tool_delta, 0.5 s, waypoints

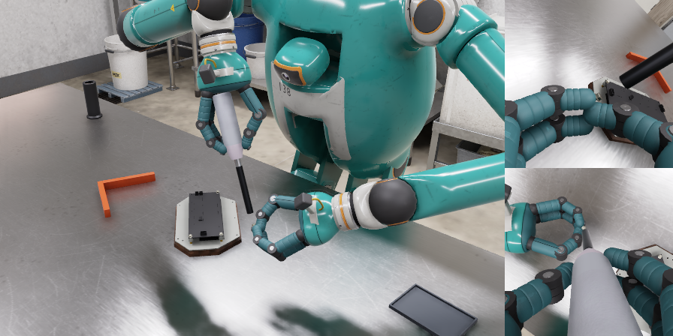R -32 368 784, 16 93 -34, -96 23 17, 18, tips 0 -17 143, 12 20 145, -12 16 145. L -1 509 730, -90 38 22, 0 -51 86, 0, tips 0 5 129, 12 -3 130, -12 -3 130. Base. Camera 608, 0 47 88, 100 1 0

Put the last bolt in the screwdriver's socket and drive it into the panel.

R500500499500500500486t500526486i500473487m500482493 L503508500t500497499i500503498m500503497 B500500500
